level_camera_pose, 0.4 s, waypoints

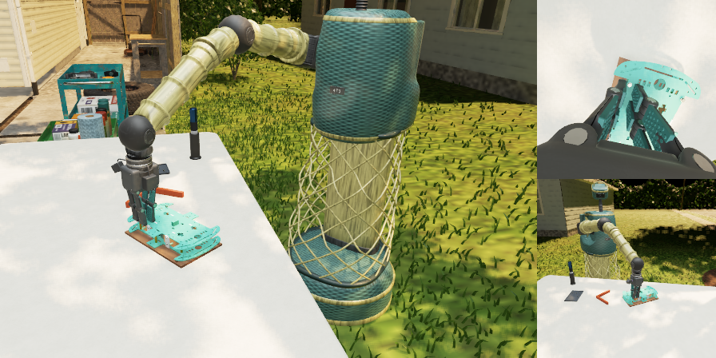R -320 532 962, -3 100 4, 64 0 77, 12. Base. Camera 599, 1 40 92, 100 -3 0
R420633490497600504564500577012 B500500500

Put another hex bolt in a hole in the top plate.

R419630493496600503566500575015
